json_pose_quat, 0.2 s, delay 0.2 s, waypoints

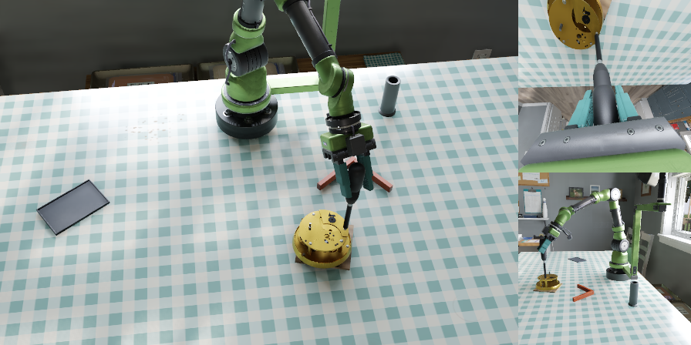R 459 182 990, 56 16 -82, -28 96 0, 39. Camera 1229 -98 1974, -64 7 -76, 11 99 0
{"arm": {"position": [0.459, 0.182, 0.990], "rotation": [0.300, -0.136, 0.943, 0.042], "gripper": 0.039}}

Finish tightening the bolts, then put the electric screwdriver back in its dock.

{"arm": {"position": [0.457, 0.183, 0.982], "rotation": [0.299, -0.137, 0.943, 0.042], "gripper": 0.029}}
